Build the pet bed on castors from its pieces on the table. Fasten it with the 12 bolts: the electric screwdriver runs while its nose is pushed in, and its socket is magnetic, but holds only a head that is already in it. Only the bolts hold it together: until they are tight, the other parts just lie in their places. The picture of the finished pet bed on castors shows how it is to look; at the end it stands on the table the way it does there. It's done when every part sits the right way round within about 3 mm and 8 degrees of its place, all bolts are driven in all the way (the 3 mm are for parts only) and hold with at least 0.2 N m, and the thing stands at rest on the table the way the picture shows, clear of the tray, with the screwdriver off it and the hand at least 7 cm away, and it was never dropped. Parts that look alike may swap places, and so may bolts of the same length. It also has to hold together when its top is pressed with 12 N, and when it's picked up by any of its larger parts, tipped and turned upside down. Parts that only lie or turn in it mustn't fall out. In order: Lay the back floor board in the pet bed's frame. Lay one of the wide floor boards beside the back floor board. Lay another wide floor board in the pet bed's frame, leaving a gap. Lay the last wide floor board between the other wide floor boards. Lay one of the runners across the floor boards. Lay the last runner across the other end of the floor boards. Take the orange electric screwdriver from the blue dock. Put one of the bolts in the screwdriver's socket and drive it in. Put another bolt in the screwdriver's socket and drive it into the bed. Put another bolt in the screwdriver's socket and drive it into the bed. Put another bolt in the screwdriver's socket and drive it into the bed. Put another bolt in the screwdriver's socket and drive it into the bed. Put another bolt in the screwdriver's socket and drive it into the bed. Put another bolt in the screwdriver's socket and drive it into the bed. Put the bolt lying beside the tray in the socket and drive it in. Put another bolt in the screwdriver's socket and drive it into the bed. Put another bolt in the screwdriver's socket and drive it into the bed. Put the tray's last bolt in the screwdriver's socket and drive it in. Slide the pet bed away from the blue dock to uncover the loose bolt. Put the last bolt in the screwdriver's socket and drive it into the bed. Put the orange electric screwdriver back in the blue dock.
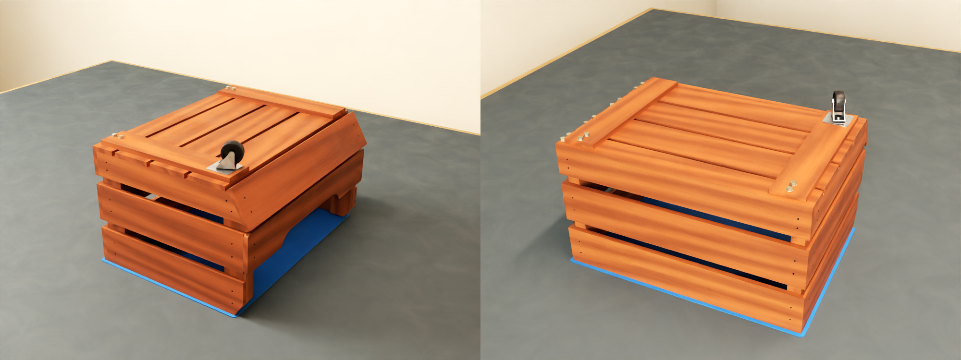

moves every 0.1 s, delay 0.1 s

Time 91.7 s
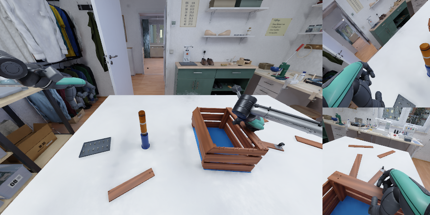C533 R600592347506590544600497493016t517525606i518568608m506545563r490543556l478542551e617546256 L423558342505599516474517405024t516480607i516426608m506456574r490460566l478461559e376551245 E500523

hold
R501501501
hold
R500500500
